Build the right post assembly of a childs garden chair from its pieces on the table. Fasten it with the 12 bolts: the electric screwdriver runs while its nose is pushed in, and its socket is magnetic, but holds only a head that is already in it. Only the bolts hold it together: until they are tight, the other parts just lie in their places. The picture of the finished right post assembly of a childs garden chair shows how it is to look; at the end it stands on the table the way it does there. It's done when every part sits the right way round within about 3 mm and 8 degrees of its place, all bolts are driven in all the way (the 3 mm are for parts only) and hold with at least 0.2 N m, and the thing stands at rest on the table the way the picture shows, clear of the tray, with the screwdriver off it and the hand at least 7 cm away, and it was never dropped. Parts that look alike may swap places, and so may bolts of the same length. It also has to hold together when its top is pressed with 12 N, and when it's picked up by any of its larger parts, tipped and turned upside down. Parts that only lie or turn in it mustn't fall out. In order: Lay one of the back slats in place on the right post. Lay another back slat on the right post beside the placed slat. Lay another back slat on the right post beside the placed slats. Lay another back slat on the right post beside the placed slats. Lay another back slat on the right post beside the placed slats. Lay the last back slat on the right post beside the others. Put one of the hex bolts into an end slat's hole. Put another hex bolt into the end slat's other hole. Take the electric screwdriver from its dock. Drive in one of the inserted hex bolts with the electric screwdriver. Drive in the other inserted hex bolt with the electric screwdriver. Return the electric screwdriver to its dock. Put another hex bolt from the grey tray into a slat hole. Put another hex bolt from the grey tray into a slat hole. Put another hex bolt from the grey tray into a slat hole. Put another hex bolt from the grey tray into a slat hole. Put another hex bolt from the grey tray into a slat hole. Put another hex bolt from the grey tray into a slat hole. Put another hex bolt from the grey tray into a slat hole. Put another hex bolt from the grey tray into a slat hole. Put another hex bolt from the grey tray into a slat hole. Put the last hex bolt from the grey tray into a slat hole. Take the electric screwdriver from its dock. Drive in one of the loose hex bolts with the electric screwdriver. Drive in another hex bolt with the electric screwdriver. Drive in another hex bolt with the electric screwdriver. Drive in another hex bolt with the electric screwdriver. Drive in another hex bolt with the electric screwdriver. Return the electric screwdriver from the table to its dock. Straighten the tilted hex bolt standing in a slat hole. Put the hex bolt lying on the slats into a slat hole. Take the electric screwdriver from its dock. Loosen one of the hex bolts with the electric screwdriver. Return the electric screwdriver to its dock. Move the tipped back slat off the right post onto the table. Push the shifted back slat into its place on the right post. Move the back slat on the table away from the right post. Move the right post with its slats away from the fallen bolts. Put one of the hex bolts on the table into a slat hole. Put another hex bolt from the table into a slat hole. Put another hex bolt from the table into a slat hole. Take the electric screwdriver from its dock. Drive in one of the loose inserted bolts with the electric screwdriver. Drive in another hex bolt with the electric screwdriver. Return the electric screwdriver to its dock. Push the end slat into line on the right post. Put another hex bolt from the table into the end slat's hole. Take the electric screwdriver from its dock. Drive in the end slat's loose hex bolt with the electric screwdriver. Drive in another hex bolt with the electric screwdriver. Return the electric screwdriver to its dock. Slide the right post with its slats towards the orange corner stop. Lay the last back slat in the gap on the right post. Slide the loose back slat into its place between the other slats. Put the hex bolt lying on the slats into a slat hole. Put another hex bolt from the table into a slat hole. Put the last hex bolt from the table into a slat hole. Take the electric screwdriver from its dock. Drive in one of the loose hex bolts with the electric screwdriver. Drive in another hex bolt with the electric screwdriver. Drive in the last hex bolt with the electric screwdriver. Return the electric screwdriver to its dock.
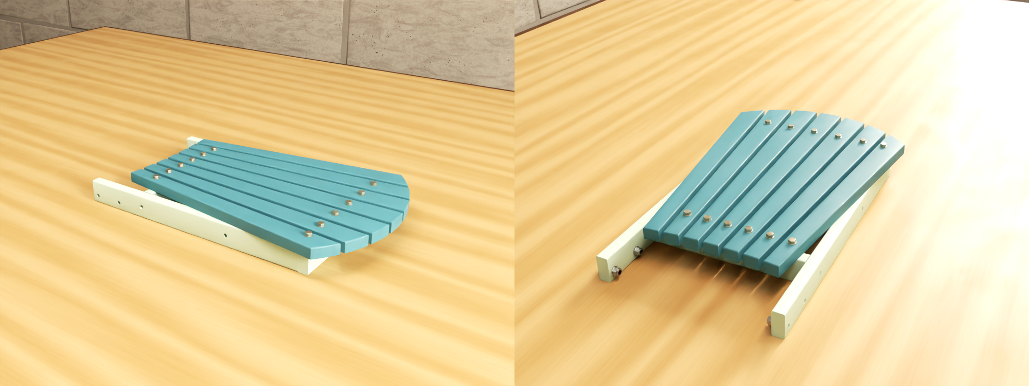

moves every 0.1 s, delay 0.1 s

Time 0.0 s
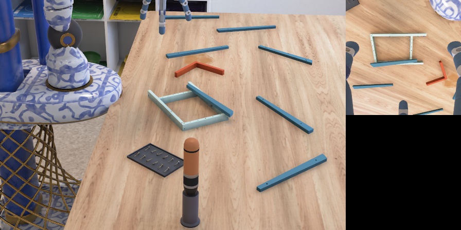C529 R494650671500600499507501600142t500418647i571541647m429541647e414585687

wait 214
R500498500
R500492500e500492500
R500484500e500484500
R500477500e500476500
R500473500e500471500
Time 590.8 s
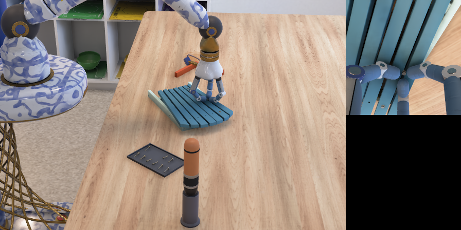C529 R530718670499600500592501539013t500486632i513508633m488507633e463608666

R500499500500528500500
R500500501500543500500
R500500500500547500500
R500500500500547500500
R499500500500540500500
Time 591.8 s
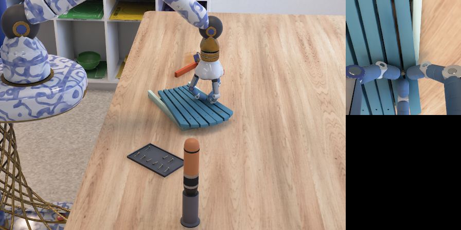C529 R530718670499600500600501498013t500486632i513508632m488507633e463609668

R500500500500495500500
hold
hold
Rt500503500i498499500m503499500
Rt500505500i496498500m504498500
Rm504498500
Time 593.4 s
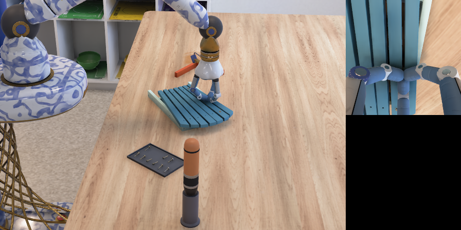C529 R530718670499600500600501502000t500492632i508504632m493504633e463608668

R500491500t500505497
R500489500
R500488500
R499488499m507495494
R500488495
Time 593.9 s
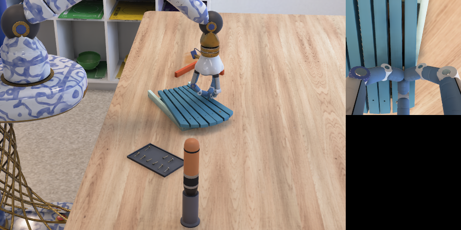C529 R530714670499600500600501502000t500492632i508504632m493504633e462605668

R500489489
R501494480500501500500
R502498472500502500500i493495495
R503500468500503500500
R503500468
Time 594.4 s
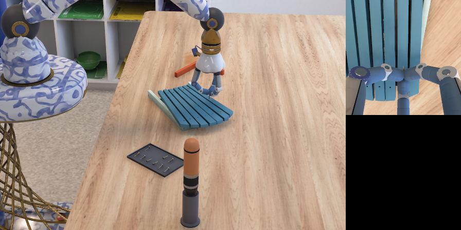C529 R530710662499600500600501501000t500492632i508504632m493504633e461604664

R502500471500502500500
R502500474500502500500
R502501478500502500500
R501501482
R501503489
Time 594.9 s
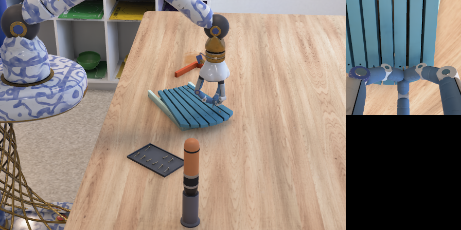C529 R533710647499600500600501497000t500492632i507504633m493504633e464606655

R500505494
R500505498
hold
hold
hold
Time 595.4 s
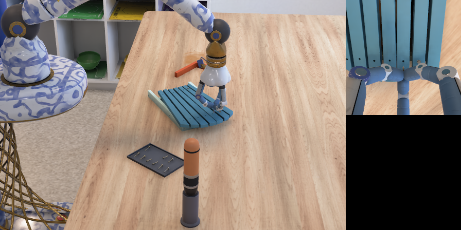C529 R533712644499600500600501497000t500492632i507504633m493504633e464607655

hold
hold
hold
hold
Ri493495494
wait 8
R499500501e501501505
R498501503
R498502505
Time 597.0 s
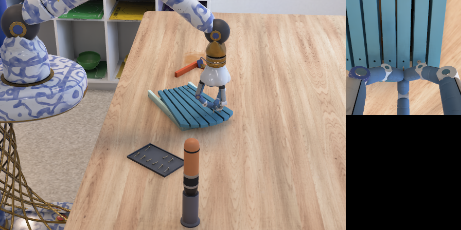C529 R532712645499600500600501497000t500492632i508504632m493504633e464607656

R498502504
R499502502
R500502501
hold
R500501500
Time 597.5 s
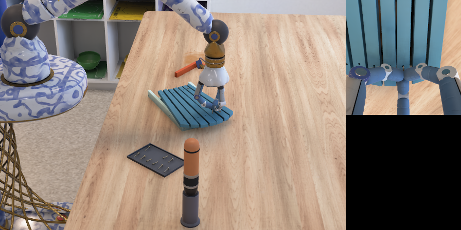C529 R532713646499600500600501497000t500492632i508504632m493504633e464607657

R500501500
R500502500
Ri493494494
R500501500
R500501500
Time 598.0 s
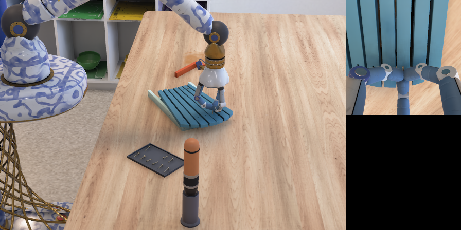C529 R532714646499600500600501497000t500492632i508504632m493504633e464607657

R500502500i493495494
hold
R500502499
R500502499
R500503500t500506496i493497495m508496494
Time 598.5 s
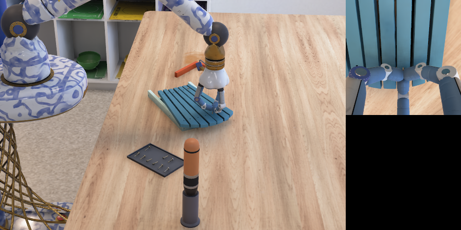C529 R532715646499600500600501497000t500492632i508503632m493503633e465608657

R500502500
R500502500
R500502500
R500502500
hold
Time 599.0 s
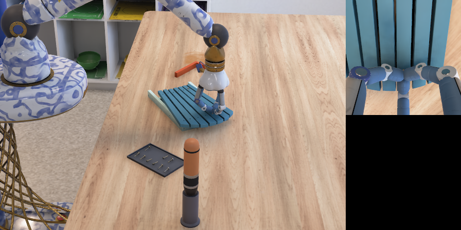C529 R532717646499600500600501497000t500493632i507504632m494504633e465609657

R499501500
R499502500
hold
R500500500
Ri493496495
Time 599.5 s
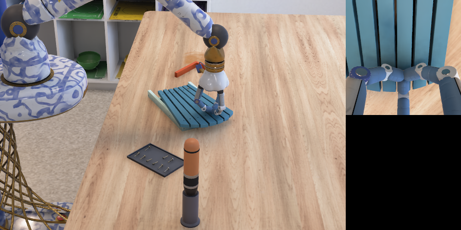C529 R532717646499600500600501497000t500493632i507504632m494504633e465609656

hold
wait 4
Rt500505497
Rt500502499i497498498m504498498
Rt500499500i500500501m500500501
Ri501501500m499501500
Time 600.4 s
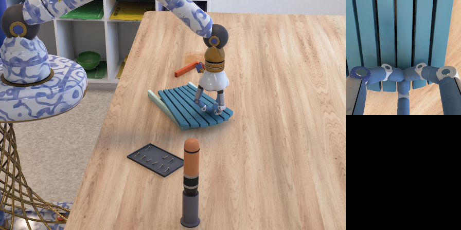C529 R532717646499600500600501497000t500493632i507504632m494504633e465609656

R500500500t500498500i502501500m498501500
Rt500497500i503502500m497502500
Rt500496500m496502500
hold
Ri501501500
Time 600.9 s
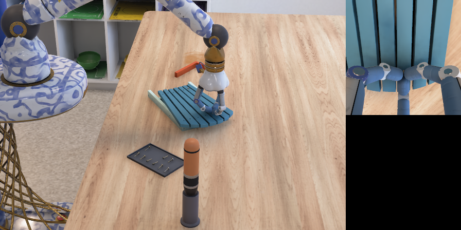C529 R532717646499600500600501497006t500489632i510505633m490506633e465609656

R500498500
R500497500
R500493500
R500490500
R500490500
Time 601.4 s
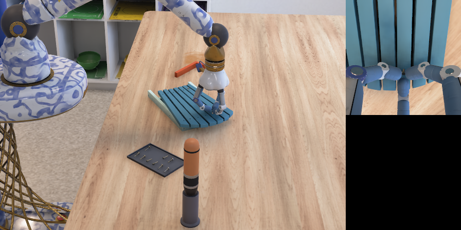C529 R532715646499600500600501497009t500488632i511506633m489506633e464607657

hold
hold
hold
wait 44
R498495497
R496488493
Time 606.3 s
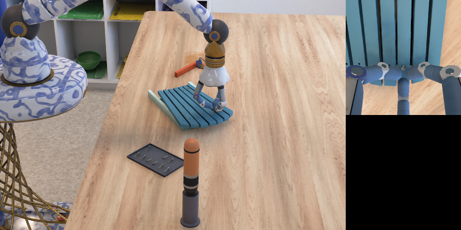C529 R532713646499600500600501497009t500488632i511506633m489506633e464607657

R491485485500495500500
R486488476500486500500
R482493470500476500500
R481496468500468501500
R481498467500464501500
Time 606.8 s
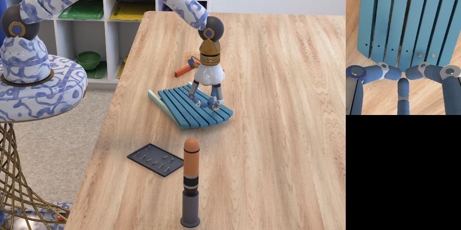C529 R527708637500600500599500515009t500488632i511506633m489506633e460600650

R481499467500464500500
R480499467500464500500
R481499468500463500500
R481499468500463501500
R480500468500464501500
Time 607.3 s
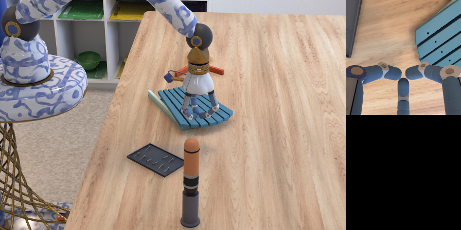C529 R517707618500600500564500577009t500488632i511506633m489506633e454595633

R480499468500464500500
R480500468500464500500
R480500468500464500500
R481500468500464500500
R481501468500463500500
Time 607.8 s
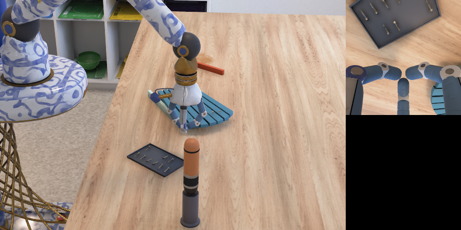C529 R508707601500600500504500600009t500488632i511506633m489506633e447593618

R481503468500463500500
R481507469500469500500
R483511472500478500500
R487515479499488500500
R491519485
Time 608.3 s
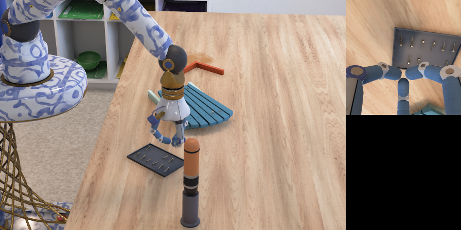C529 R499711585500600500453500588009t500488632i511506633m489506633e441596606

R495519491
R497516494
R498511497
hold
hold
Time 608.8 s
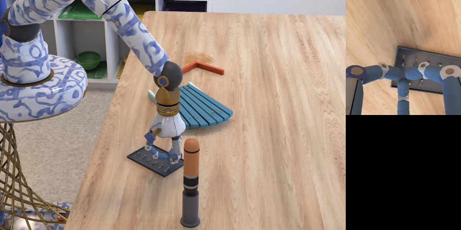C529 R497719581500600499451501587009t500488632i511506633m489506633e443600604

hold
hold
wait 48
R500502500499501499500e503499504
R500505500496503498500
R500508500493505497500
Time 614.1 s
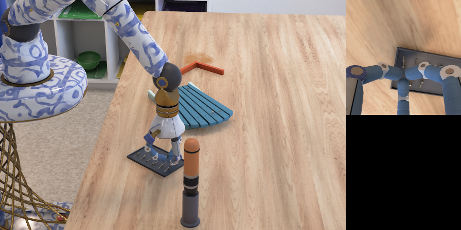C529 R497720581501600497453503588009t500488632i511506633m489506633e444600605

R500509500492506497500
R500509501493505497500
R500510501495503498500
R500510501
R500509500
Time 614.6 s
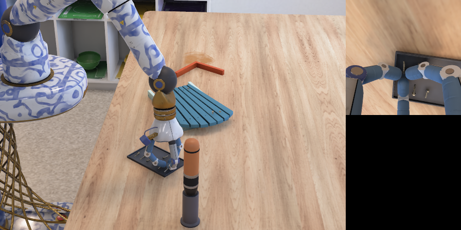C529 R497724580505599487460514591009t500488632i511506633m489506633e447599610

R500506500
hold
R500501500t500499501
Rt500501501i498499501m502499500
Rt500504501i496498501m504498500
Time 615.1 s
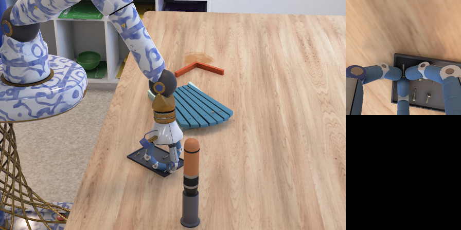C529 R497726580505599487460514591008t500488632i511506632m489506633e448601610

Ri496498500m504498500
Rt500504501i495497500m505497500
Rt500500499i499499499m501499499
Rt500502498i496498497m503498497
Rt500503497i495498496m504498496
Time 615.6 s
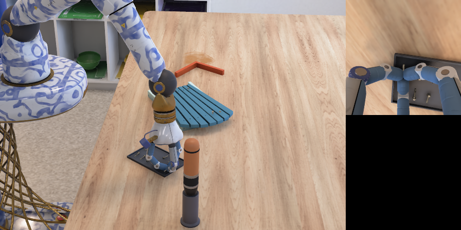C529 R497726580505599487460514591001t500491632i507504633m492504633e448601610

Ri496498497
hold
Ri496497497m505498497
Rt500504497i495497496m506497496
Ri494497496
Rt500505496i494496495
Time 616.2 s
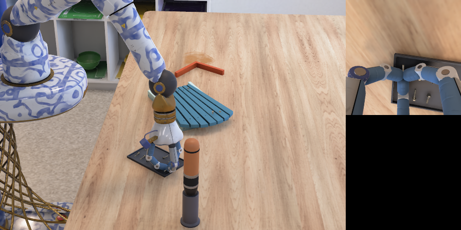C529 R497726580505599487460514591000t500492632i507504632m493504632e448601610

hold
Rt500505497
hold
hold
hold
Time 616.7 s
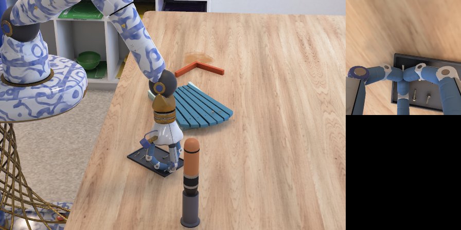C529 R497726580505599487460514591000t500492632i507504632m493504632e448601610

R500499500i494496496
R500493500t500504497i495497496
R500485501m505497496
R501476503
R503470506i496497497m505497497
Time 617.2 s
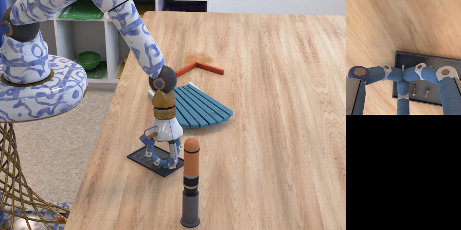C529 R498721581506599487460514590000t500492632i507504632m493504632e446597612

R506467515500501500500
R510468525500504500500m504498497
R516477536501516498500t500503497
R520487544502528496500
R522495548502534496500
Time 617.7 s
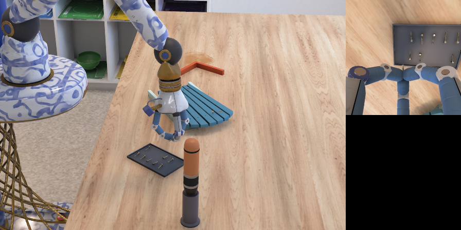C529 R502708593506599487475515596000t500492632i507504632m493504632e444589620

R522498549502536495500
R522500550502536495500m503498498
R522500549502536495500
R523500549503536495500
R523500549503536495500
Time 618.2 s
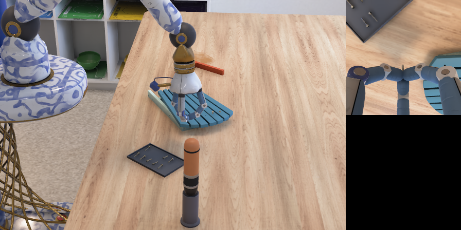C529 R512707619506599487539510592000t500491632i507503632m493504632e451589639

R522500549502535495500e511509541
R522500550502535495500
R522499550502535495500
R521500548502535495500
R520500545502533495500
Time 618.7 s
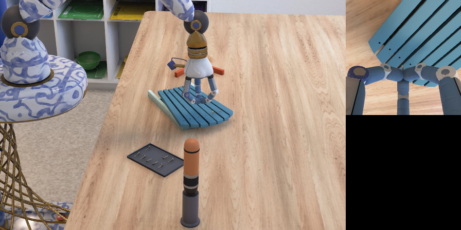C529 R524707648506599487589501545000t500491632i507503632m493504632e456595664

R518500542502530495500
R516502537502527495500
R514506532502523496500
R511510526502513498500t500504497
R509512521501505499500
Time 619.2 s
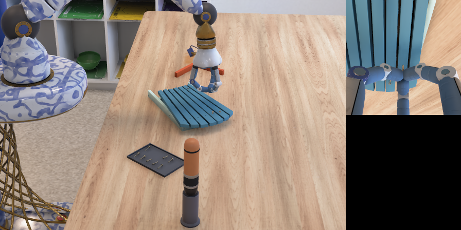C529 R530709666506599488600494504000t500491632i507503632m493504632e457601675

R506514514m503498499
R503514507
R502509503
R500503501
hold
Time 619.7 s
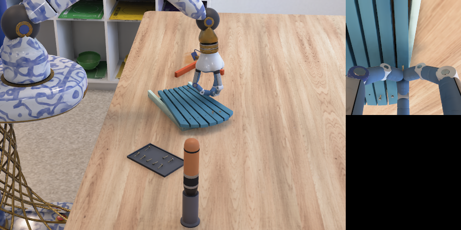C529 R532715671507599488600494502000t500491632i507503632m493504632e460608678

hold
hold
hold
Rm502498498
hold
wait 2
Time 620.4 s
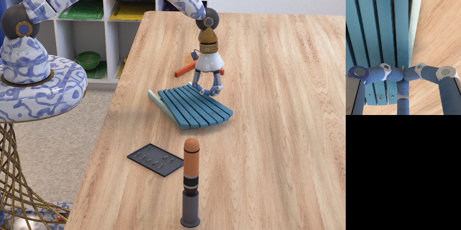C529 R532715671507599488600494502001t500491632i507503632m493504632e459608678

hold
hold
Rm502498499
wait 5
R499501499t500506496i495496496m504497498
R496504498500501500500i494496495
R494506497500502500500t500506495m504497497
R495506497
R496505498
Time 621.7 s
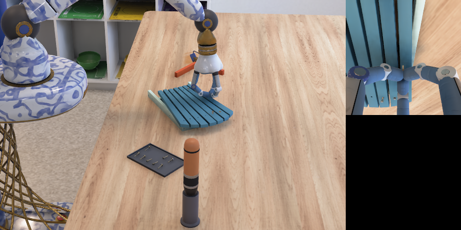C529 R531716671507599488600493501000t500492632i507503632m493504632e459607678

R498503499
R500502499
hold
Rt500504497i496498497m503498498
R500500500t500501500i499500500m501500500
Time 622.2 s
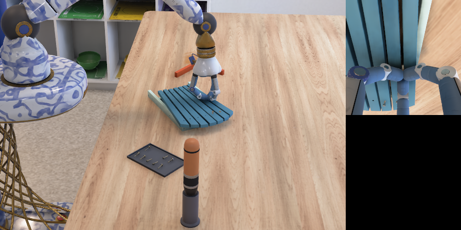C529 R530718670506599488600494501000t500492632i507503632m493504632e460608678

Rt500499500i501500500m499500500
Rt500498500i502501500m498501500
Rt500497500i502501500m497501500
Rt500495500i505503500m496503500
Ri504503500
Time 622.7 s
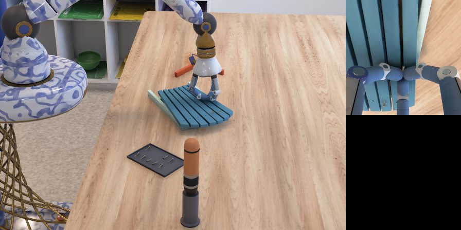C529 R530718670506599488600494501004t500490632i509504633m491504632e460608678

hold
hold
hold
R500500500502500501500
R500501500509500505500
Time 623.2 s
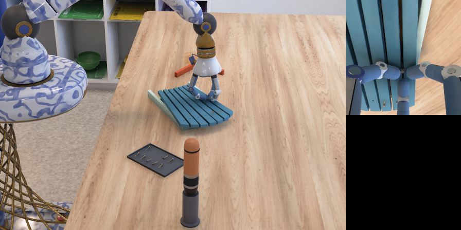C529 R530718670506599488600494501012t500486632i513507633m488507632e460608678

R500501500513505506500
R500501499509518504500
R499500501503528501500
R499500501501533500500
R500500500501522500500
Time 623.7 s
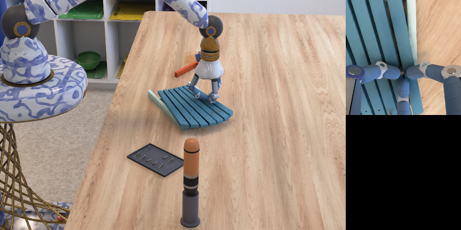C529 R530718670499600500596501473012t500486632i513507633m488507632e462610673

R500500499500492500500
R500500500500466500500
R500499500500455500500e501497491
R500500499500453500500
R500500500500453500500
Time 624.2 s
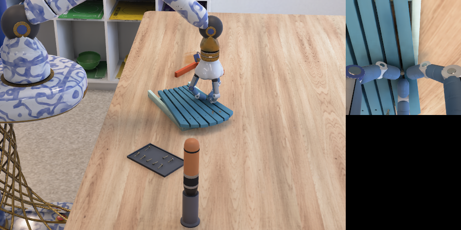C529 R530718670499600500600501499012t500486632i513507633m488507632e463609671

R500500500500468500500
R500499500500504500500
R499499500500531500500
R499500500500533500500
R500500501500521500500
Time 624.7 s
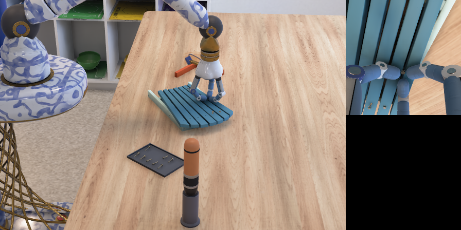C529 R530718670499600500598501522012t500486632i513507633m488507632e463609669

R500500500500510500500
hold
hold
Rt500502500i498499500m501500500
Rt500505500i496498500m504498500
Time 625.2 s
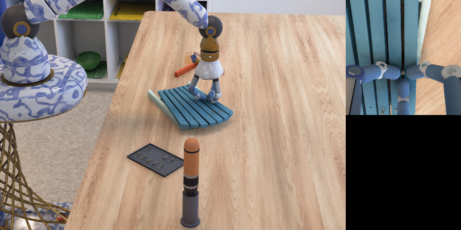C529 R530718670499600500600501502012t500486632i512507633m488507632e463609671

Ri496498500
Rt500504500i495498500m504498500
Rt500504500i495497500m504498500
Rt500504500m504498500
Rt500504500i496498499m504497500
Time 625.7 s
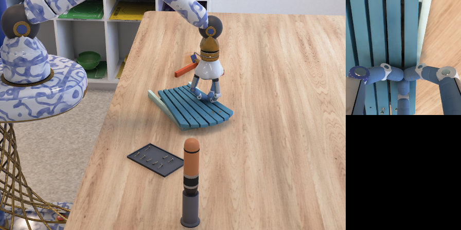C529 R530718670499600500600501502000t500492633i507504634m493504633e463609671

Rt500502498i497498497m503498497
Rt500503496i494496494m505497495
R500499500t500504495i493495493m506496493
R500496500t500505496i492495493m507496494
R500492500t500506496
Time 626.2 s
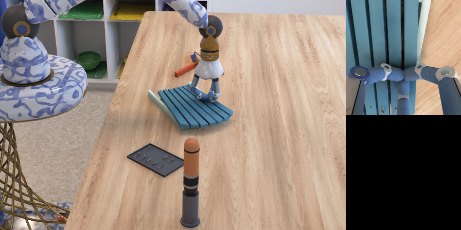C529 R530718670499600500600501502000t500492632i507504633m493504632e463609671

R500489500i492496494
R500488500
R500488500
R497488503
R494489506
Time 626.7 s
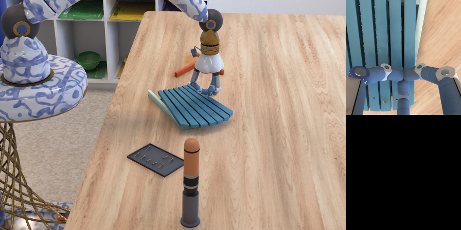C529 R530713670499600500600501502000t500492632i507504633m493504632e461606671

R487492513500501500500
R481497519500502500500
R478499522500502501500
R478500523500502501500
R479500521500502501500
